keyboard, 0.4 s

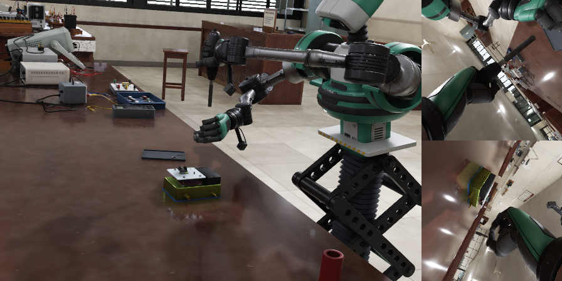R -23 422 1583, -95 24 -19, 19 -2 -98, 0, tips 17 40 106, 19 52 108, 6 44 64, -10 42 57, -22 42 52. L -36 177 1578, -87 10 48, -49 -13 -86, 0, tips 35 -64 103, 20 -39 66, 6 -38 66, -9 -34 62, -22 -33 59. Base. Camera 540, 2 26 97, 100 -8 0

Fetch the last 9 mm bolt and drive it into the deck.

L> a37 f32 w24 k1
